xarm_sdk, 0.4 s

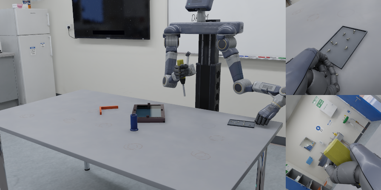R 555 163 338, 64 76 12, 76 -64 3, 0, tips 35 62 104, 20 36 71, 5 35 72, -9 29 69, -21 29 69. L 278 508 -4, -14 -31 -94, -93 35 2, 0, tips 18 -39 106, 20 -52 108, 6 -43 74, -10 -40 66, -21 -39 59. Base. Camera 1998 937 602, -78 -58 -24, -59 81 -2
right.set_servo_cartesian([554.8, 162.6, 338.0, 14.2, -82.7, -144.1])
right.set_gripper_position(0)
right.move_thumb(35.4, 61.9, 103.8)
right.move_index(19.7, 35.5, 71.2)
right.move_middle(5.4, 34.5, 71.7)
right.move_ring(-8.6, 29.4, 68.7)
right.move_little(-21.3, 29.4, 68.8)
left.set_servo_cartesian([277.9, 507.6, -4.4, 179.0, -19.9, -110.4])
left.set_gripper_position(0)
left.move_thumb(18.1, -38.7, 106.2)
left.move_index(19.5, -52.0, 107.7)
left.move_middle(6.4, -43.5, 74.4)
left.move_ring(-9.6, -39.9, 66.0)
left.move_little(-21.2, -39.2, 59.2)
base.move(0.0, 0.0, 0.0)

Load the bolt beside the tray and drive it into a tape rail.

right.set_servo_cartesian([554.9, 162.7, 338.3, 15.1, -83.1, -145.0])
right.move_thumb(33.5, 72.8, 97.0)
right.move_index(20.6, 44.7, 51.3)
right.move_middle(5.4, 43.6, 51.8)
right.move_ring(-10.6, 41.4, 46.7)
right.move_little(-22.1, 40.8, 44.1)
left.set_servo_cartesian([277.4, 506.9, -6.2, 178.9, -20.0, -110.4])
left.move_thumb(18.1, -38.3, 105.2)
left.move_index(19.5, -51.0, 106.8)
left.move_middle(6.5, -43.5, 71.8)
left.move_ring(-9.7, -40.4, 64.5)
left.move_little(-21.2, -39.2, 57.7)
base.move(0.0, -0.1, 0.0)
